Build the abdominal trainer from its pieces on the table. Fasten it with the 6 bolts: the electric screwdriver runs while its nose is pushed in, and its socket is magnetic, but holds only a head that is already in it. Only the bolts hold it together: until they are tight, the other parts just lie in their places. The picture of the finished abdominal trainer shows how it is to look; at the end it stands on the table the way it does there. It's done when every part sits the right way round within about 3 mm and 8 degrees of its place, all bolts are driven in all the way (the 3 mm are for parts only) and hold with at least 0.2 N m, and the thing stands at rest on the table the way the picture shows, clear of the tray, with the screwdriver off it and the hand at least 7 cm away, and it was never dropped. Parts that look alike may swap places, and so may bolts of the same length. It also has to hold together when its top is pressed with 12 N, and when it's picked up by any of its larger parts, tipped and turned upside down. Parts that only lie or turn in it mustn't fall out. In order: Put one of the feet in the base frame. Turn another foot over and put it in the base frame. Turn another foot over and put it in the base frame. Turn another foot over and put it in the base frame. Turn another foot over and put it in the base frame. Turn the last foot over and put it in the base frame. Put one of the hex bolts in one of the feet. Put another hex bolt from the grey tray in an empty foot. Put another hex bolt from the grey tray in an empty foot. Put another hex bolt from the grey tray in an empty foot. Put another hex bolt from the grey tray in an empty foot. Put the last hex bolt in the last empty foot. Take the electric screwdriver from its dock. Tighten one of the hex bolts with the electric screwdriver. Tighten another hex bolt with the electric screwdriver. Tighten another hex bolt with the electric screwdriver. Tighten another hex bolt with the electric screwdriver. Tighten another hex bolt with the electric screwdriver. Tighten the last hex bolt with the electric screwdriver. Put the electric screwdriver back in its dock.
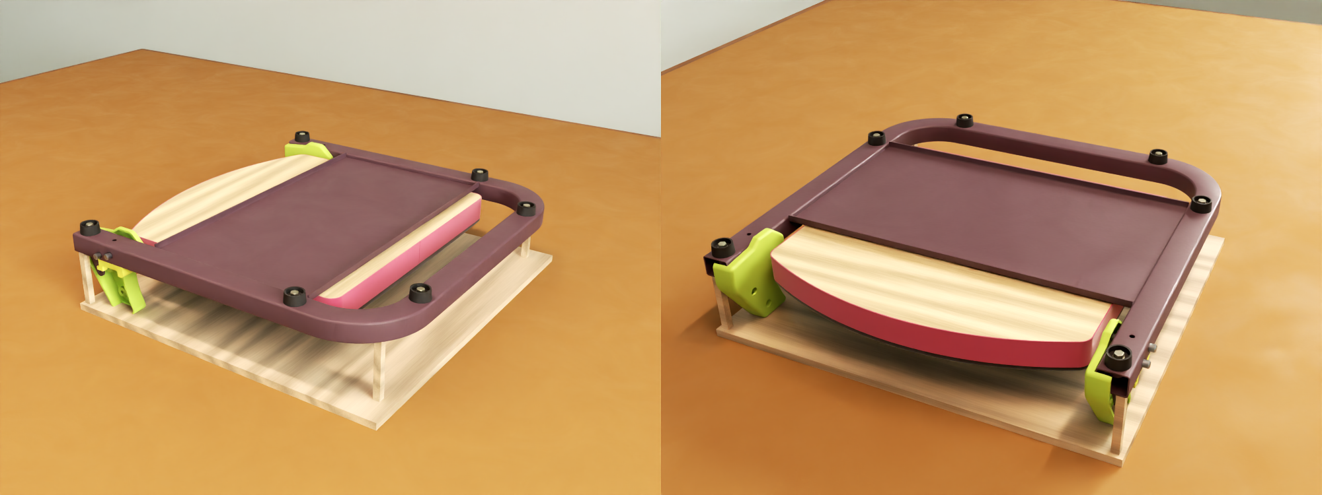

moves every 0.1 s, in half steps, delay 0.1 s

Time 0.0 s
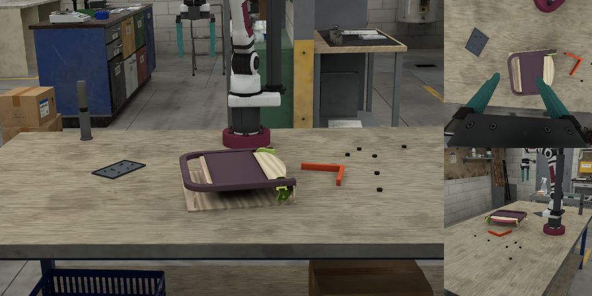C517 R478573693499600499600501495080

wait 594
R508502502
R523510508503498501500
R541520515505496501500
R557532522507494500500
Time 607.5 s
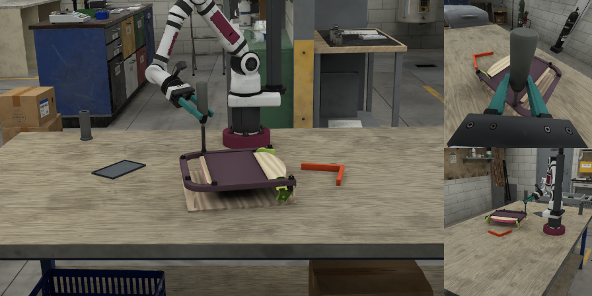C517 R485617693565543438430501428034

hold
R502500499
R502492499
R502484499
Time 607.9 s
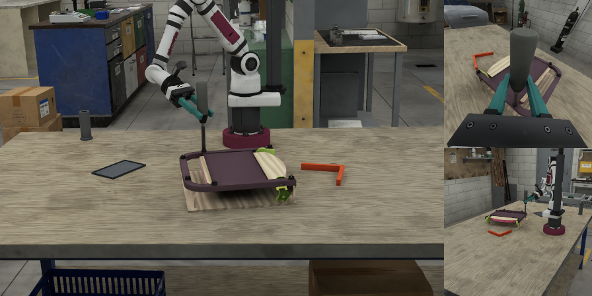C517 R485617693565543438431501428034

R502478499
R509476499499496498500
R523484503499490498500
R542490508500482500500
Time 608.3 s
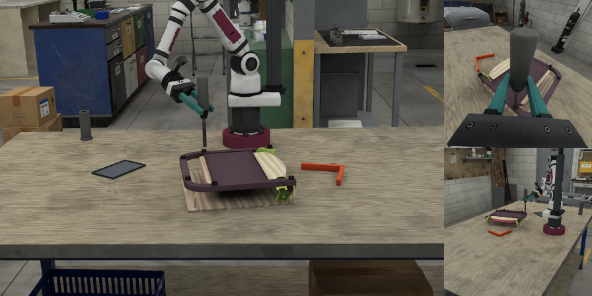C517 R487613693566543439432501427034

R558494512500476500500
R574496515499472498500
R586498517499466498500
R592496518499464498500
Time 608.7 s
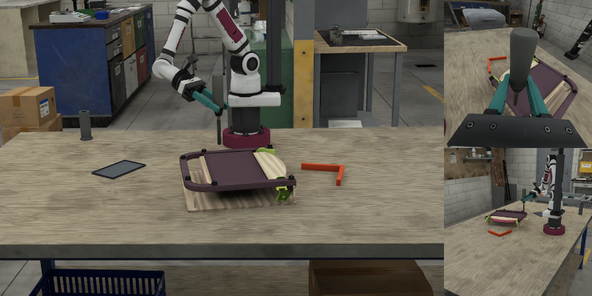C517 R500612696576543451446501416034

R593496520499464498500
R589494522501464497500
R585494522501464497500
R577496520499468498500
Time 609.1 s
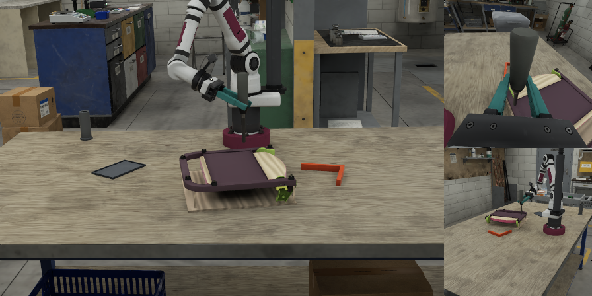C517 R519611700586543473469502405034

R569496515499472498500
R558496512499476498500
R547494510500478500500
R537496508500482500500
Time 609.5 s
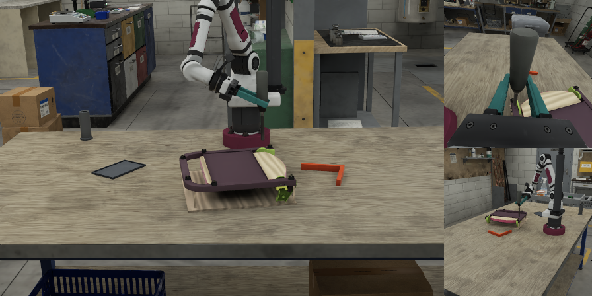C517 R533611704590543490488502401034

R532498507499488498500
R521500504499492498500
R508500502
hold
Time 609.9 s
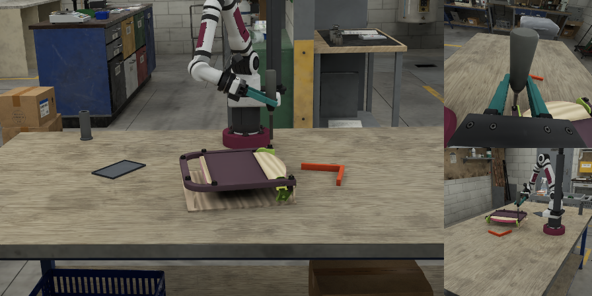C517 R539611705590543498497501400034

hold
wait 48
R499502498
R497504499
R498506501
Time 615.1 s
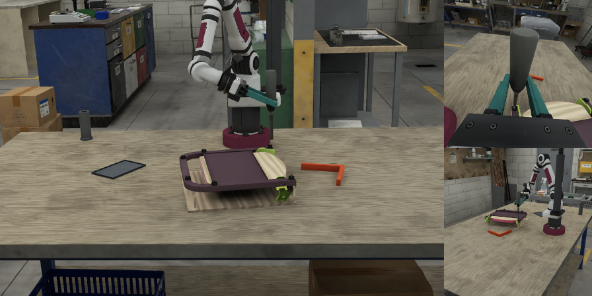C517 R538611705590543498497501400034

R498506501
R498504501
R496504500
R497504499
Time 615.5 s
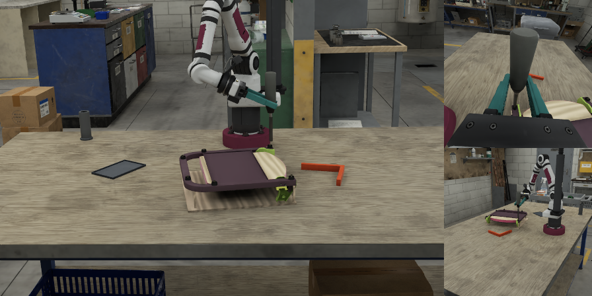C517 R538612705590543498497501400034

R500504500
hold
hold
hold
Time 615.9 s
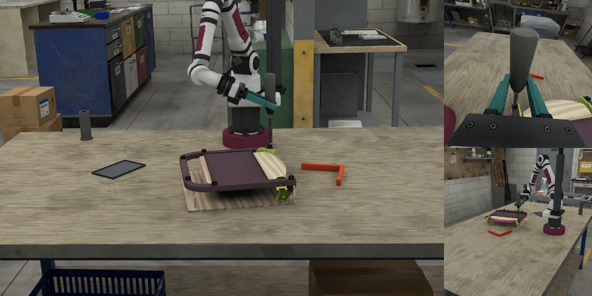C517 R538613705590543498497501400034

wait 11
R498500501
hold
R499502498
hold
hold
R498500501
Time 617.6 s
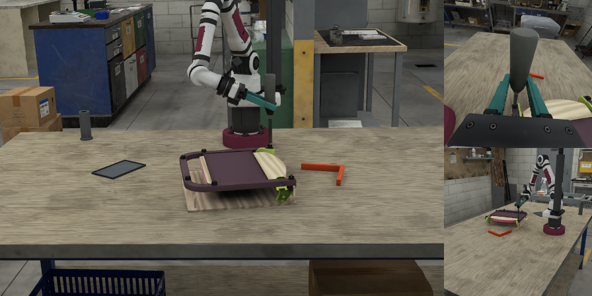C517 R538614705590543498497501400034

hold
R500502500
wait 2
R498500501
R498502501
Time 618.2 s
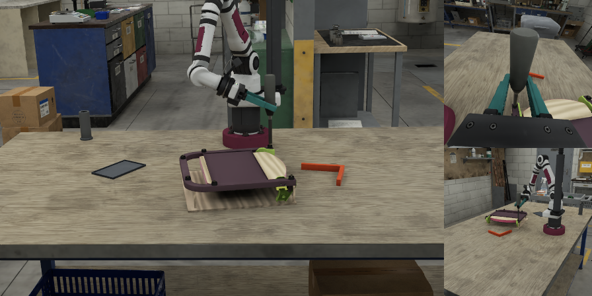C517 R538614705590543498497501400034

hold
hold
R499500498
hold
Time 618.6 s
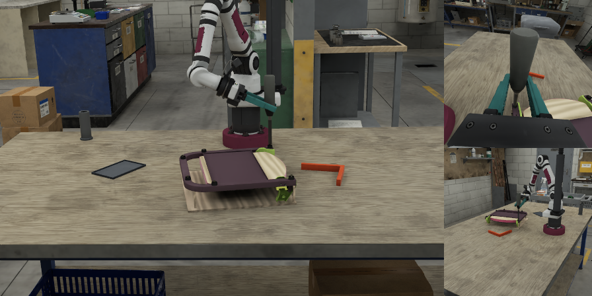C517 R537615705590543498497501400034

R500500500
hold
hold
hold
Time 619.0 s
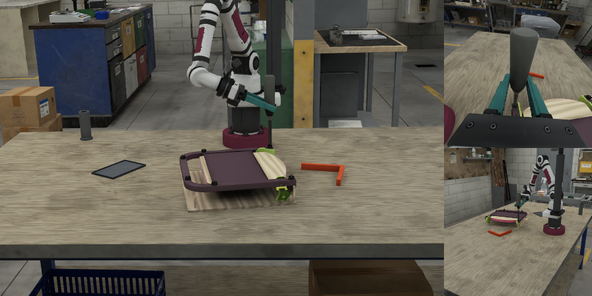C517 R537615705590543498497501400034

R500502500
R500504500
hold
R503504501
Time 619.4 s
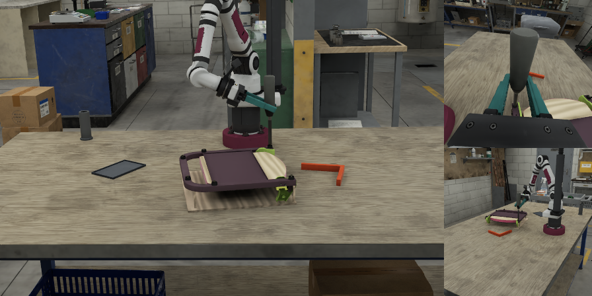C517 R537615705591542498497501400034

R503506501
hold
R500506500
hold
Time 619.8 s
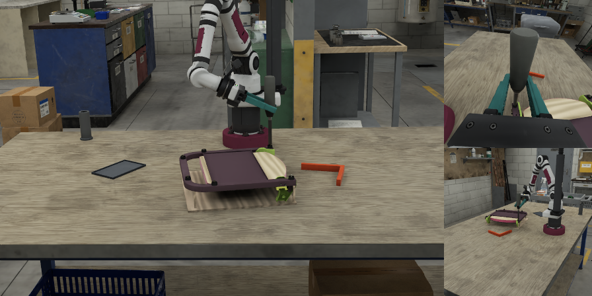C517 R537615705590543498497501400034

hold
R500502500
hold
R499502498500500500500
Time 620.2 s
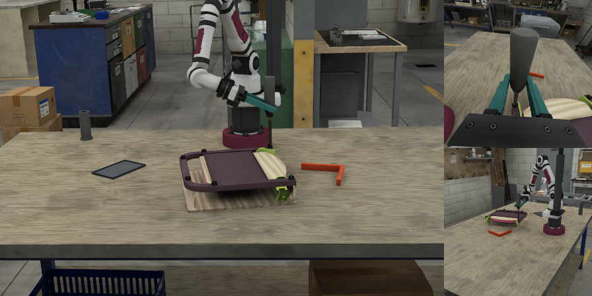C517 R537615705591542498497502400034

hold
hold
R500502500
hold
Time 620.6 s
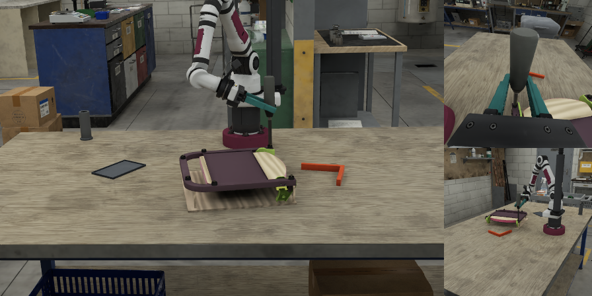C517 R537615705591542498497502400034

hold
hold
hold
hold
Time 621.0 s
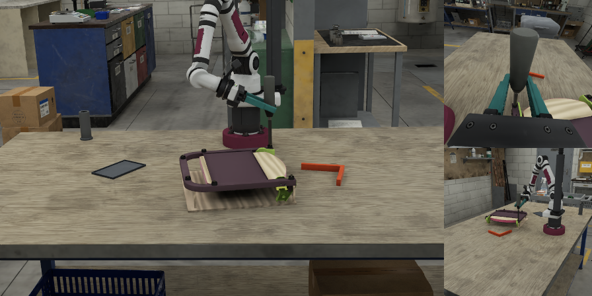C517 R537615705591542498497502400034

R499502498
R498500497
R501500497
hold
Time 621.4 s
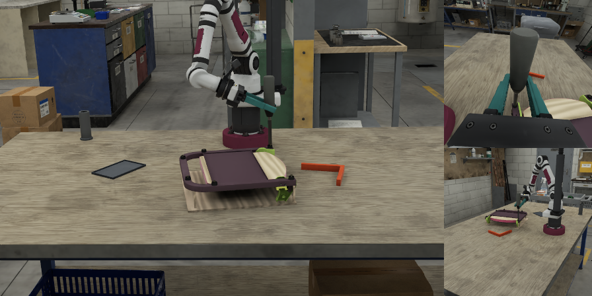C517 R537615705591542498497503400034

R502502499
R500502500
R501500502
R498500501
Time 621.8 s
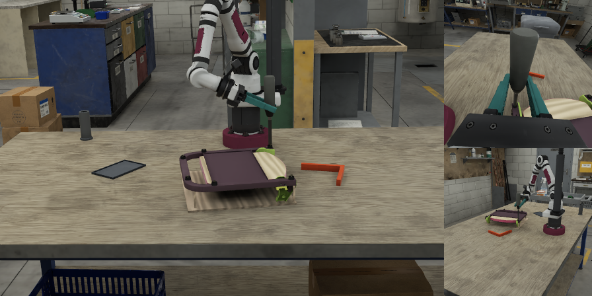C517 R537615705591542498497502400034

hold
R497502499
hold
R498502497
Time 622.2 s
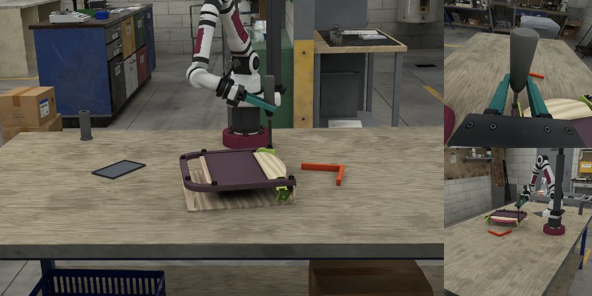C517 R537615705591542498497502400034

hold
R501500497
hold
R500500500
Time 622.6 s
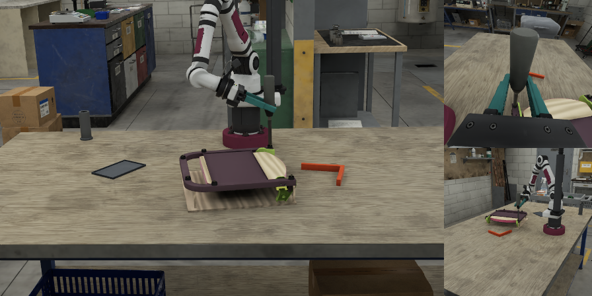C517 R537615705591542498497503400034

hold
hold
hold
hold
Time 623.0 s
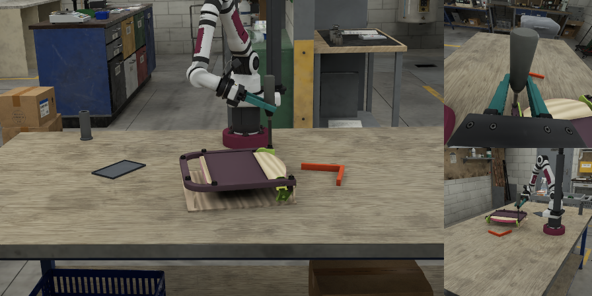C517 R537615705591542498497502400034

hold
hold
R501502497
hold
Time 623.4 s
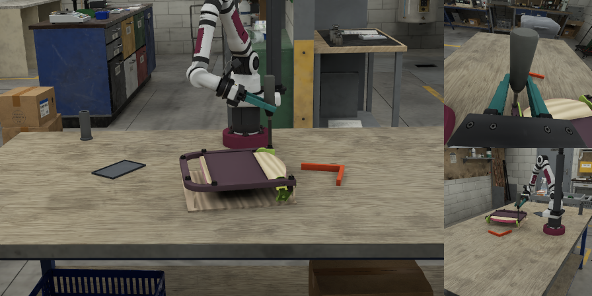C517 R537615705591542498497502400034

R501500497
hold
R503498501
R502500503
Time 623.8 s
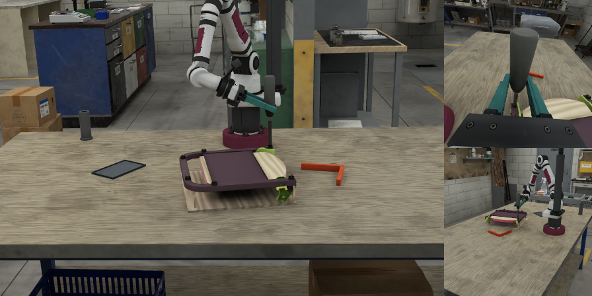C517 R537615704590543498497502400034

R500500504
R498502504
hold
R497502502
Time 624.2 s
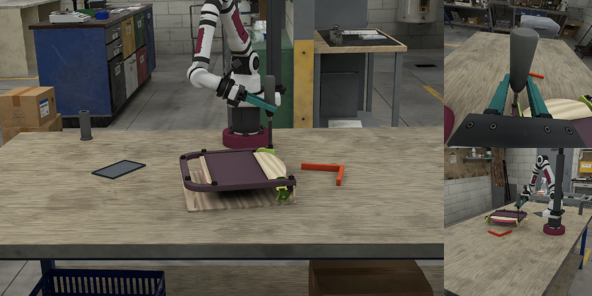C517 R537615705591542498497501400034

hold
R497500499
R496500498
R498502497
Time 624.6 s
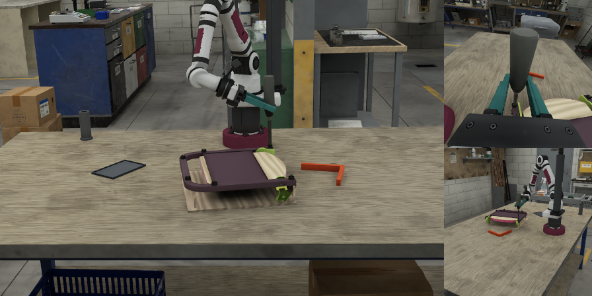C517 R537615705591542498497502400034

hold
R501500497
R502500496
hold
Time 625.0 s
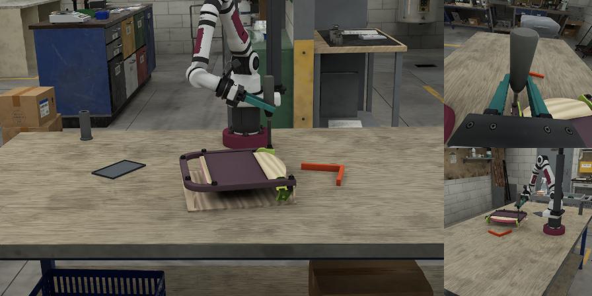C517 R537615704591542498497502400034

R501500502
hold
hold
hold
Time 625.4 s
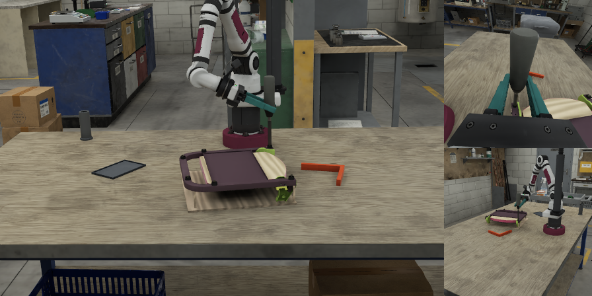C517 R537615704590543498497501400034

hold
hold
hold
hold
R500502500
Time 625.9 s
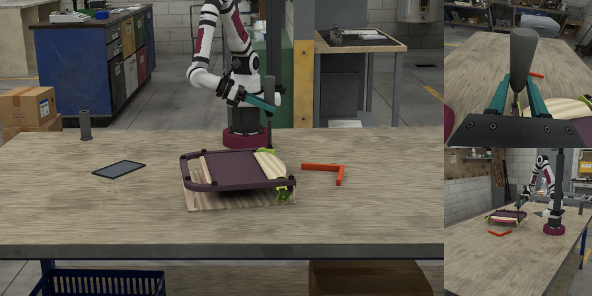C517 R537615704590543498497501400034

R501504502
hold
hold
R500502500
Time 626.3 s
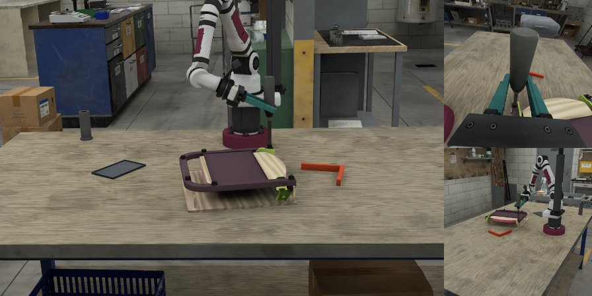C517 R537615705590543497497501400034

hold
R500504500
hold
hold
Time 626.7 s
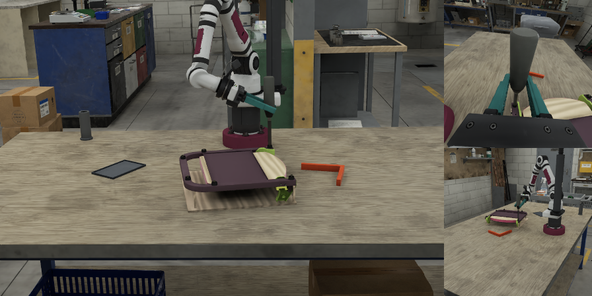C517 R537616705591542498497501400034

hold
hold
R501504502
hold
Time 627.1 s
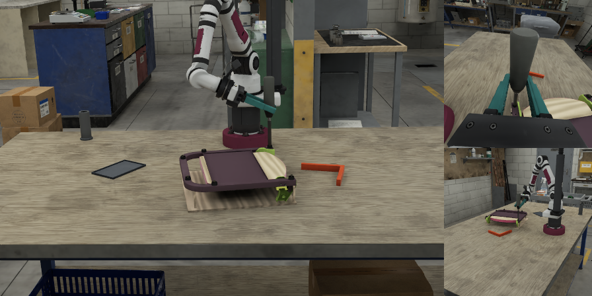C517 R537616705591542498497502400034

hold
hold
hold
R502504499
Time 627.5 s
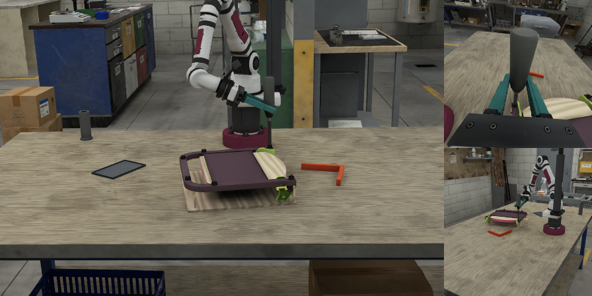C517 R537616705591542498497501400034

hold
hold
hold
hold
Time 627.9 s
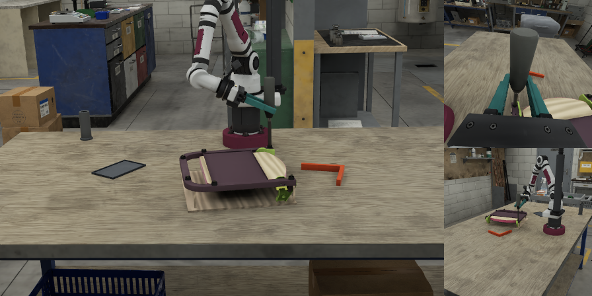C517 R537616704590543498497502400034

R501502502
hold
hold
hold
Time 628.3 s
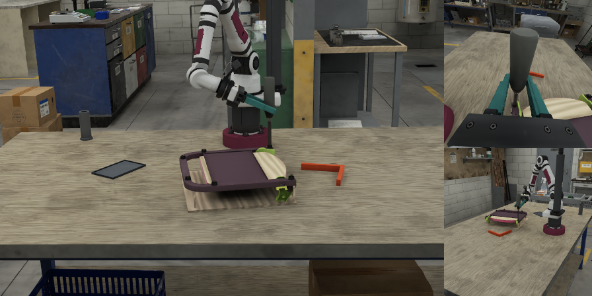C517 R537616705590543498497501400034

R500504500
hold
hold
R501504502
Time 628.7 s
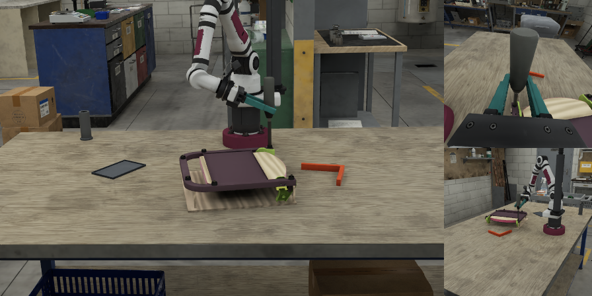C517 R537616704591542498497502400034

hold
hold
R500504500
hold
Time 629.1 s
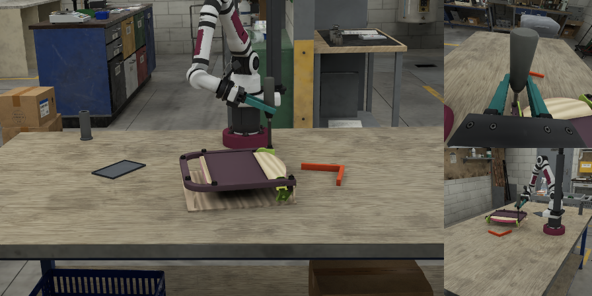C517 R537616705591542498497501400034

hold
R501506502
hold
hold
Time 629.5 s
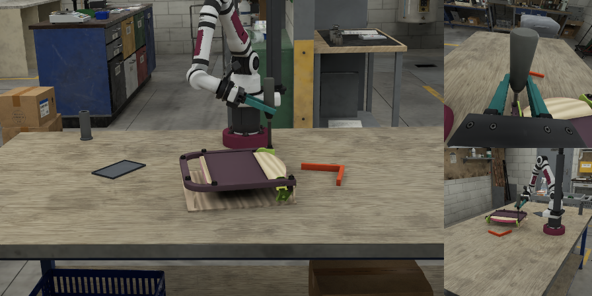C517 R537617705591542498497501400034

hold
hold
hold
hold
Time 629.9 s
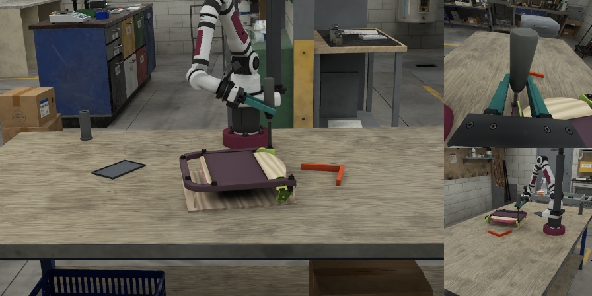C517 R537617705591542498497501400034

R502506499
hold
R501504502
hold
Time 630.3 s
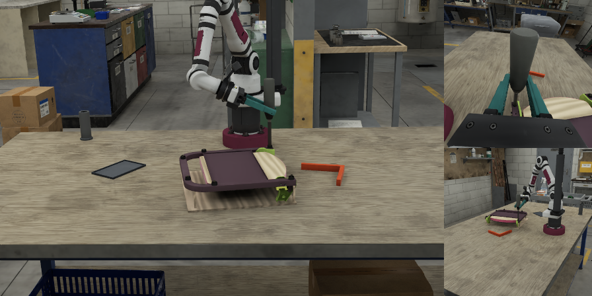C517 R537617704591542498497502400034

hold
hold
R500504500
hold
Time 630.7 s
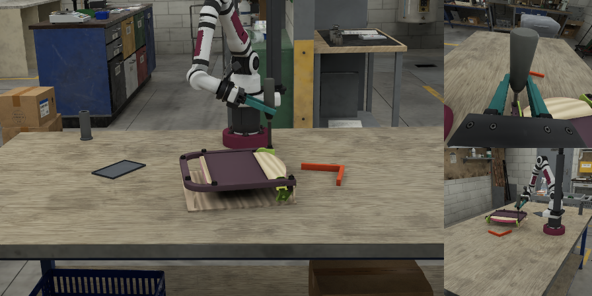C517 R537617705591542498497501400034

hold
hold
hold
hold
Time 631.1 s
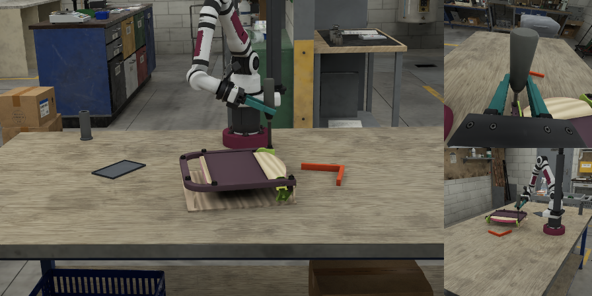C517 R537617704591542498497502400034

hold
hold
hold
hold
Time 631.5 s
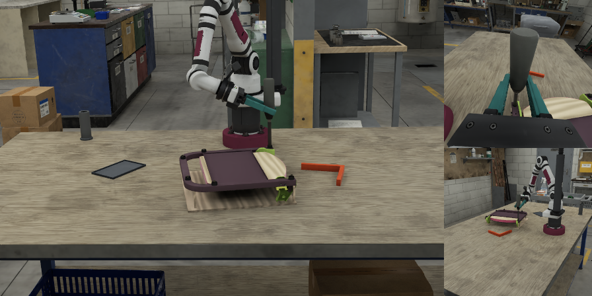C517 R537617704591542498497502400034

hold
hold
hold
hold
